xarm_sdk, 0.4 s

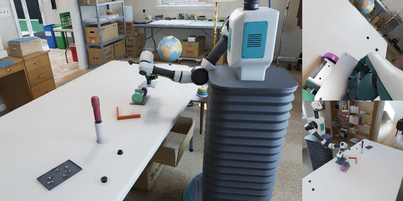R 506 -243 112, 0 -1 -100, -6 -100 1, 0, tips 18 36 106, 19 54 109, 7 45 63, -10 43 56, -22 42 51. Base. Camera 247 1183 682, 16 -89 -43, -99 -16 -4
arm.set_servo_cartesian([506.3, -243.3, 111.9, 179.7, 0.1, -3.5])
arm.set_gripper_position(0)
arm.move_thumb(17.7, 35.7, 105.8)
arm.move_index(18.7, 53.9, 108.6)
arm.move_middle(6.6, 44.9, 62.6)
arm.move_ring(-9.9, 42.9, 55.9)
arm.move_little(-21.7, 41.9, 50.8)
base.move(0.0, 0.0, 0.0)

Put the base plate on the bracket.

arm.set_servo_cartesian([505.2, -236.4, 111.5, 179.4, 0.0, -4.4])
arm.set_gripper_position(1)
arm.move_thumb(18.7, 46.2, 100.1)
arm.move_index(21.7, 41.9, 98.6)
arm.move_ring(-10.0, 43.2, 55.8)
arm.move_little(-21.3, 41.9, 50.7)
